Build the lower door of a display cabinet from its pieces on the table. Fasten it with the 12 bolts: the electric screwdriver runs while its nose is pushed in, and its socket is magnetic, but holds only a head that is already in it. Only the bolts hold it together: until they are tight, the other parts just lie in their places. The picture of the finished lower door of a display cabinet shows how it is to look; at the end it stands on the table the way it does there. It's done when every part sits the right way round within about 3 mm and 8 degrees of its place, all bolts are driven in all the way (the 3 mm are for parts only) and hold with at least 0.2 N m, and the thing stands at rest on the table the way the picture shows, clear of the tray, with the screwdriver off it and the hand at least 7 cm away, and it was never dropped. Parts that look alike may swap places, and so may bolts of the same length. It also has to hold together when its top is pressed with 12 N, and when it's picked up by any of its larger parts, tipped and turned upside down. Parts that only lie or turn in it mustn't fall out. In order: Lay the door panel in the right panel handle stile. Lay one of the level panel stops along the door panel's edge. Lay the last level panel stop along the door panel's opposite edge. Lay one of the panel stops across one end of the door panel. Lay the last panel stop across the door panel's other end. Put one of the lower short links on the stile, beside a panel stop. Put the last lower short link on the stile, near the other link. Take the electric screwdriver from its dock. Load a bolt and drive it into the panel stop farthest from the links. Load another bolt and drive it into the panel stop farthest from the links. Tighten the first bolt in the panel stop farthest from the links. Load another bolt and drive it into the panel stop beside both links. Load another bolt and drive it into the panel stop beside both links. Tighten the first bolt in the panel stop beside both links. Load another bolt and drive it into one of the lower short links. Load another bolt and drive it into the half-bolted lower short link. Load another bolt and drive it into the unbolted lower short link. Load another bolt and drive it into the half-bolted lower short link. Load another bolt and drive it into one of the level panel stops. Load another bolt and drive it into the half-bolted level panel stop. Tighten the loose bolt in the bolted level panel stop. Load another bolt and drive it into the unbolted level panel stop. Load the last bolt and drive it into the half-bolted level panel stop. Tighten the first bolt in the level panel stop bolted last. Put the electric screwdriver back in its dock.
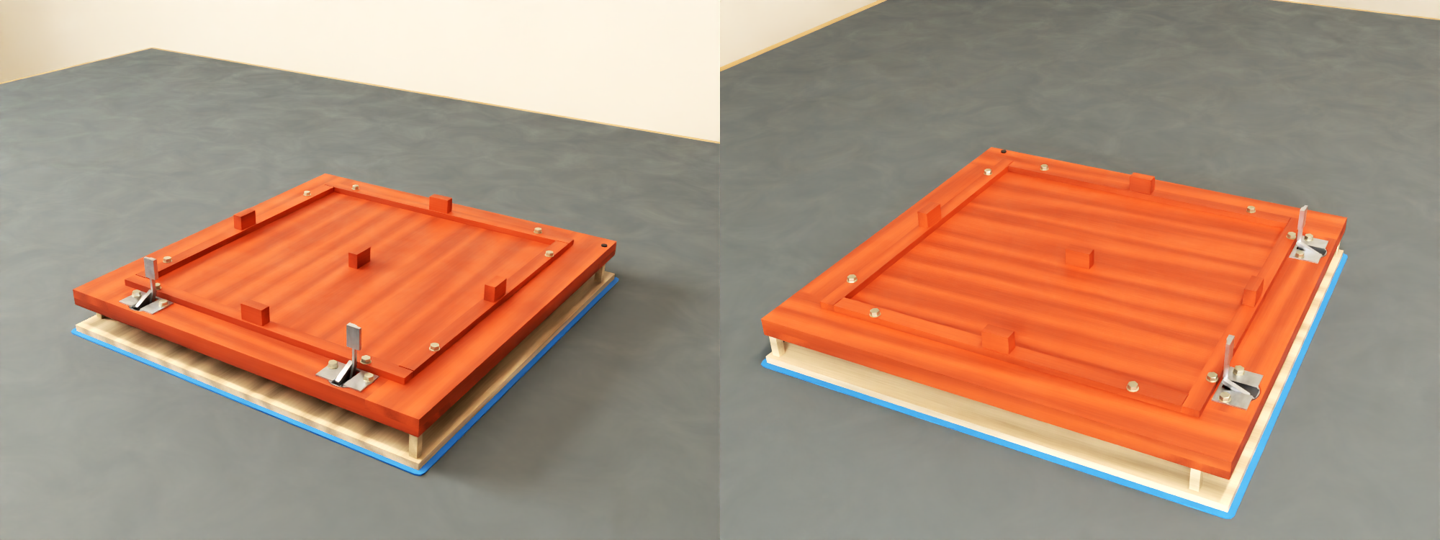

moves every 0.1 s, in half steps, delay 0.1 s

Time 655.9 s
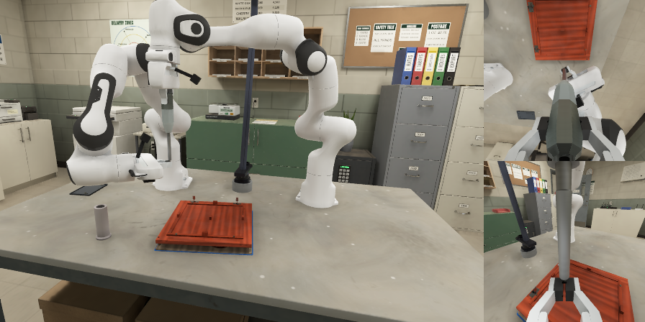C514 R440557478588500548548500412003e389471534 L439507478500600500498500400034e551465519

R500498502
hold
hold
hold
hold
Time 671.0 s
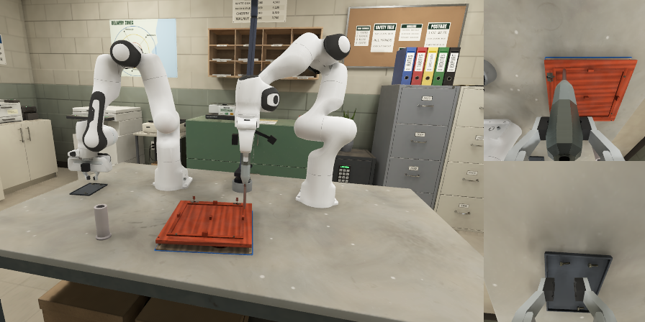C514 R315608576500600500600500499023e370461578 L503557501500600500498500400034e585454571

hold
hold
hold
hold
hold
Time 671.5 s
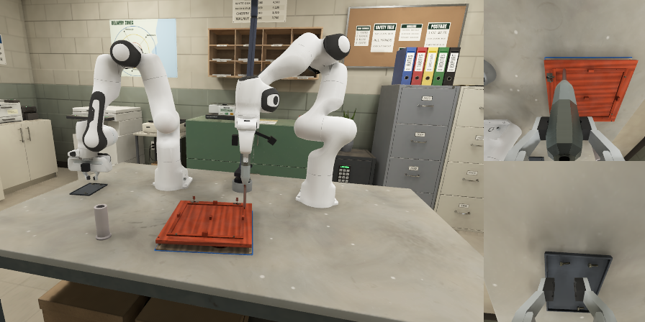C514 R315608576500600500600500499023e370461578 L503557501500600500498500400034e585454571

hold
hold
hold
hold
hold
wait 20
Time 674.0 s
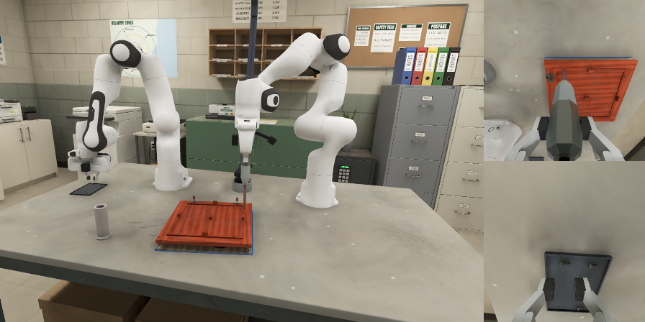C514 R315608576500600500600500499023e370461578 L503557501500600500498500400034e585454571

hold
hold
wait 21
L500500500
L500502500
L500504500
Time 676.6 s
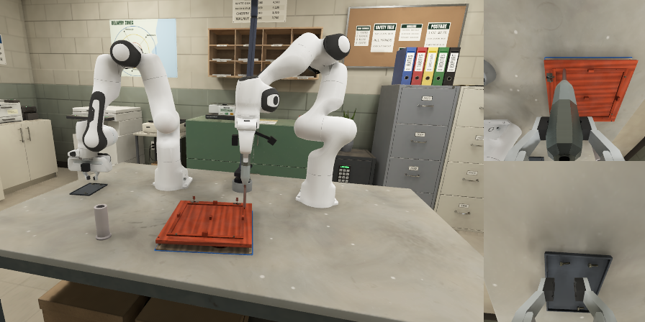C514 R315608576500600500600500499023e370461578 L503558501500600500498500400034e585454571

L500506500
L500506500
L500508500
L500510500
hold
